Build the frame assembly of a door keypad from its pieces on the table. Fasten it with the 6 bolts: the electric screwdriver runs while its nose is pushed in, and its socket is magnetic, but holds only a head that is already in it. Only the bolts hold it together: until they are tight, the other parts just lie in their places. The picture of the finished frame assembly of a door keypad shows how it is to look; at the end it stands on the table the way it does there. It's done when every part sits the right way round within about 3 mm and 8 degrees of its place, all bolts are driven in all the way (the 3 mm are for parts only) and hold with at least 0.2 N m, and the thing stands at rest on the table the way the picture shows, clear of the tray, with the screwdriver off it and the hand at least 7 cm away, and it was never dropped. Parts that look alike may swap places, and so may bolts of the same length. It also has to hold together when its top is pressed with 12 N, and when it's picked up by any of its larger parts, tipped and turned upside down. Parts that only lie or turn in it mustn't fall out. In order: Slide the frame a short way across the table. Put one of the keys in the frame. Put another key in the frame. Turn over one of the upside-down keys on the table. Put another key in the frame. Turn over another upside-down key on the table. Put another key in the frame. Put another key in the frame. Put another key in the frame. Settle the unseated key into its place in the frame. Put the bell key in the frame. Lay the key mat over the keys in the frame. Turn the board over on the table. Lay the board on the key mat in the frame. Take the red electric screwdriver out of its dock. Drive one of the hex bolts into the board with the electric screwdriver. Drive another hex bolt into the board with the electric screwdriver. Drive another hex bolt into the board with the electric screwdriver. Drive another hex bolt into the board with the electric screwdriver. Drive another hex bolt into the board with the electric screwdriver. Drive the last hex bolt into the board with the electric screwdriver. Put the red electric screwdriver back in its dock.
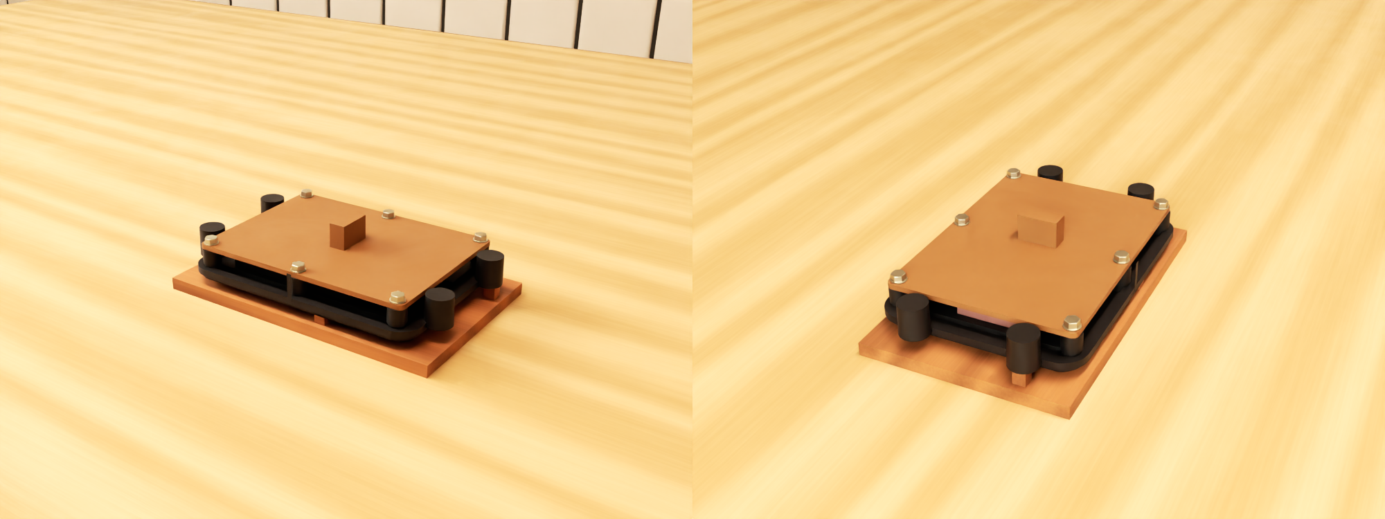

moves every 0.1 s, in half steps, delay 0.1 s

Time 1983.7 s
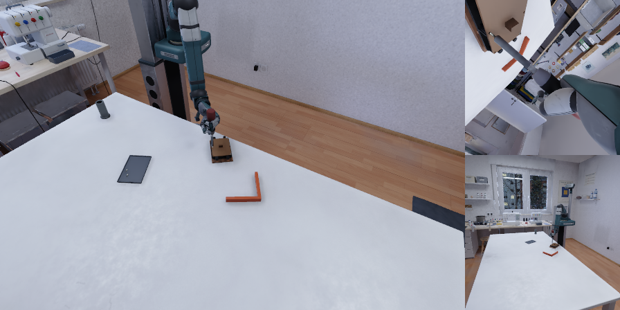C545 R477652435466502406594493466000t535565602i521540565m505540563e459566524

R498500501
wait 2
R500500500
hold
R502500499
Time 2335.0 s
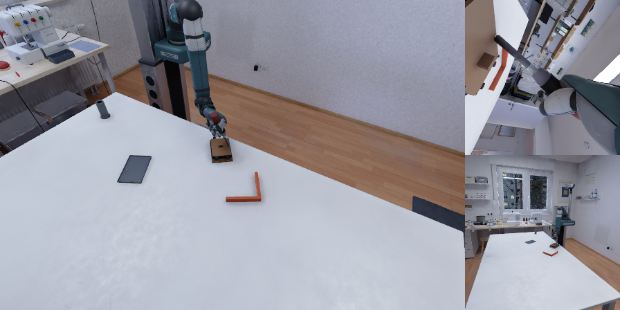C545 R485659436474516405587461470000t535565602i520540565m506540563e463574522

R492496501
R494482500
R496468501i501509494
R506466504499500509500
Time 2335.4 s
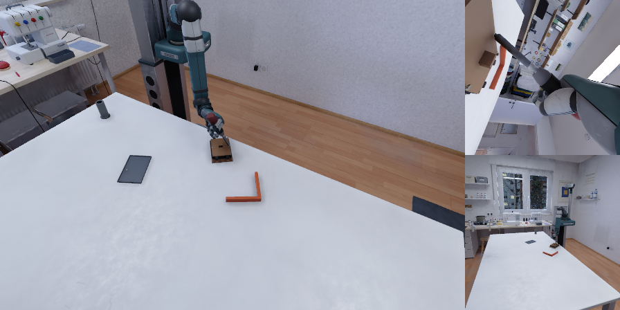C545 R483658436474517405585457470000t535565602i521540565m506540563e462574521

R517472507498498520500
R529478509498496526500
R537478510496496531500
R538482512497494533500m499507496
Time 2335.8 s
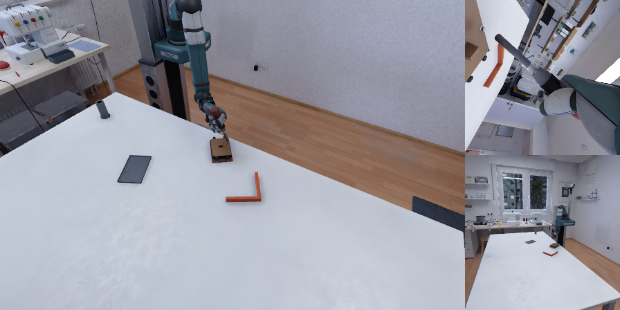C545 R487652437474512404590468471000t535565602i520540565m506540563e463568524

R539484514496494531500
R532486512496494525500
R526490508498496518500
R516494503500498511500
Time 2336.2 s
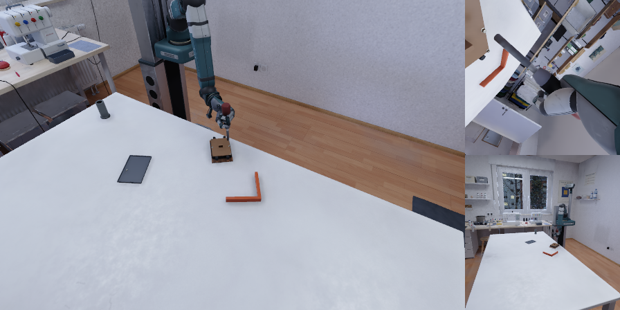C545 R495648440476502403596489476000t535565602i520540565m505540564e466564528

Rm501506495
hold
hold
hold
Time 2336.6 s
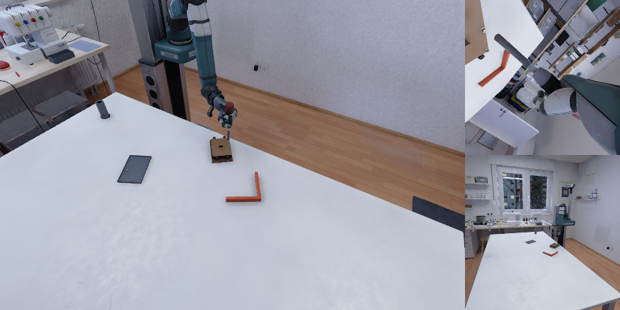C545 R497647440477500403597493477000t535565602i520540565m505540564e467563529

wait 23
Ri501509493
hold
hold
hold
hold
hold
Ri501509494
hold
hold
R495496498503500501500m500506495
R478486486510504503500
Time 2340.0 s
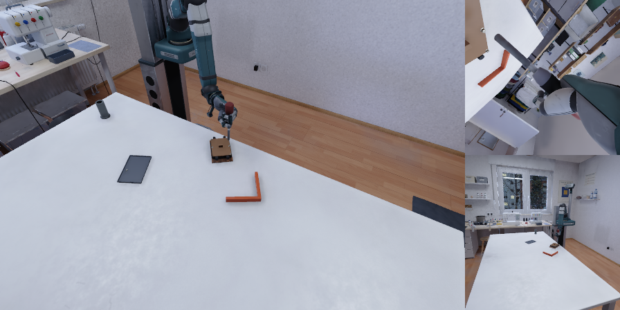C545 R497647440477500403597493477000t535565602i520540565m506540564e467563529

R460480471517508505500
R444490454523512507500
R433506443529514509500
R428514440529514509500
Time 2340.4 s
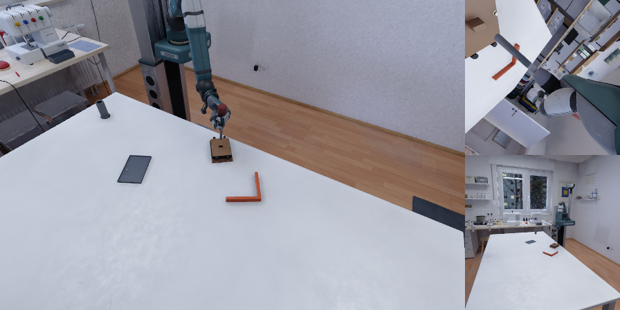C545 R487646432470511405595502470000t535565602i520540565m505540564e462558530

R425514442530514508500
R421514443532516506500
R418516446532516506500
R420518452529514505500
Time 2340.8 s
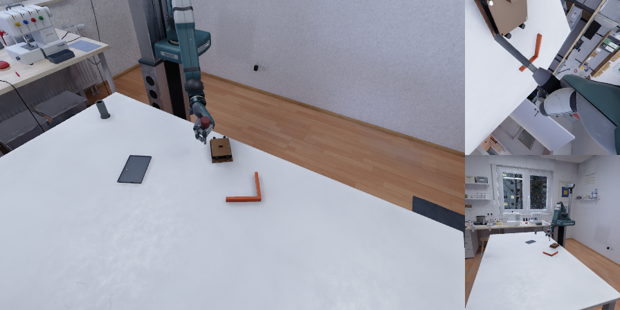C545 R469650420458529414591515461000t535565602i520540565m505540564e454557528

R420520458529514505500
R417520463531514504500
R414520466530514502500
R412522467528514501500
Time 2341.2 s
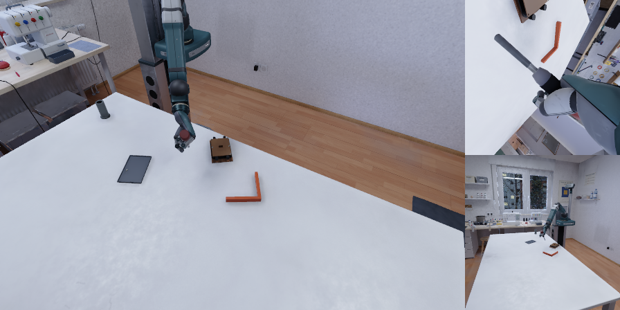C545 R451656411448544427586528456000t535565602i520540565m505540564e446560524

R410524468528514501500
R412522471530514500500
R412522478529514498500
R412524484527514499500
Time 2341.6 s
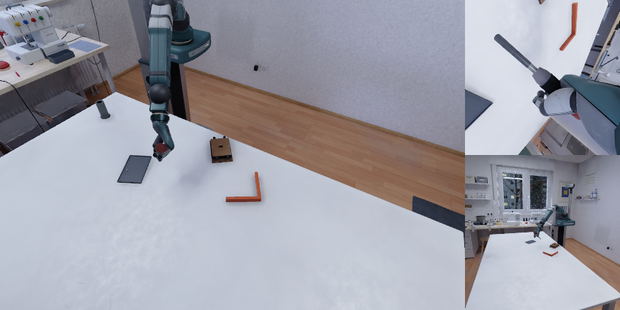C545 R430662404441558444580539455000t535565602i520540565m505540563e439569520

R413528488527514499500
R418530488525512498500i502509494
R429530491518510498500
R449528494508508499500
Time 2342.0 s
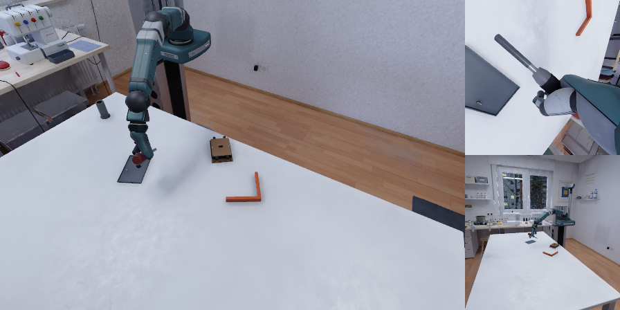C545 R412669402436567462576547455000t535565602i520540565m505540563e430584515

R469522496502506499500
R485510499
Rm500507496
Ri501509494
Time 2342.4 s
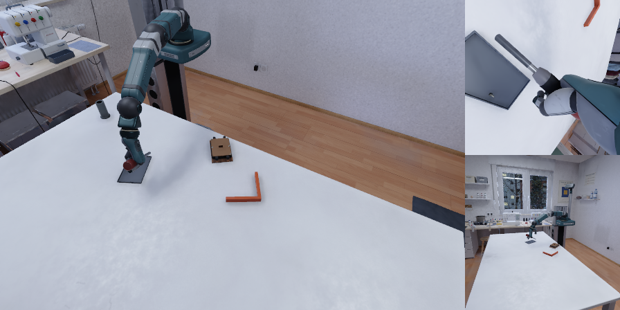C545 R405673402436568466575548454000t535565602i521540565m505540563e427594514

hold
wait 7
Rm500506495
Ri501509493
hold
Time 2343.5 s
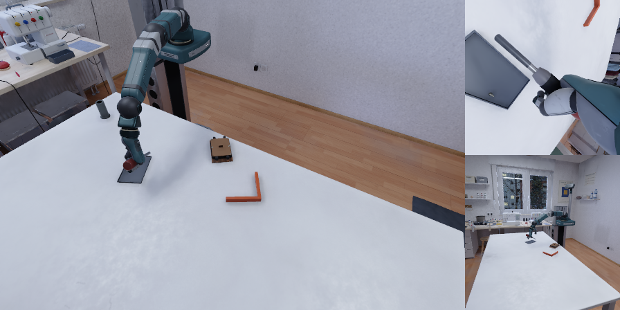C545 R405673402435568465575547454000t535565602i521540565m505540564e427593514

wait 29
Rm501506496
hold
hold
hold
hold
hold
Rm500506496
hold
hold
hold
Rm499506496
hold
hold
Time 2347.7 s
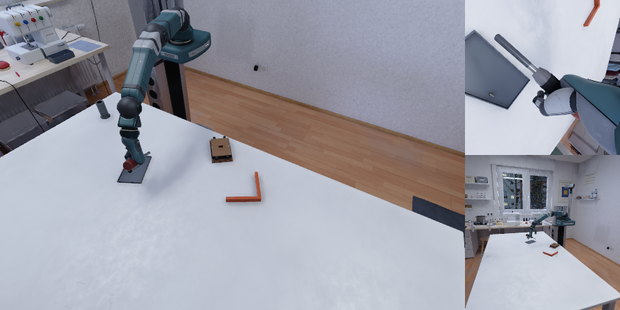C545 R405673402435568465575547454000t535565602i520540565m505540564e427593514

hold
hold
Rm501506496
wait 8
R500494500496500499500
R494488500487502500500
R486480503479502501500
